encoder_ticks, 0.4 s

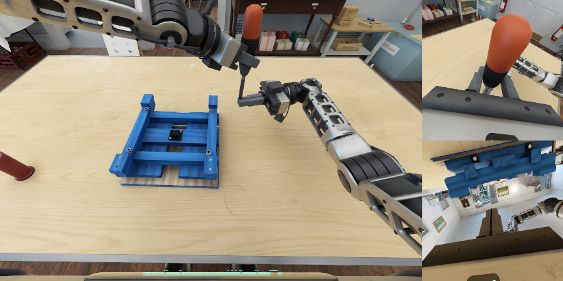R joints 44 20 -22 53 -64 95 92, 515 -94 132, -17 98 -6, -99 -17 0, 2. L joints 114 22 -117 99 -100 12 34, 518 -90 261, 42 -77 -48, -87 -49 1, 36. Torso joints 346. Base. Head 0 52. Camera 115 0 452, 61 0 -79, 0 -100 0
2553,2271,1792,2656,1319,3124,3097,2,3350,2300,722,3177,907,2184,2440,36,346,0,0,2048,2049,2640

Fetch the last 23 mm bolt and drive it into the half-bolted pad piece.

2553,2271,1792,2657,1320,3124,3098,0,3343,2307,730,3185,877,2192,2463,26,346,0,0,2048,2049,2640
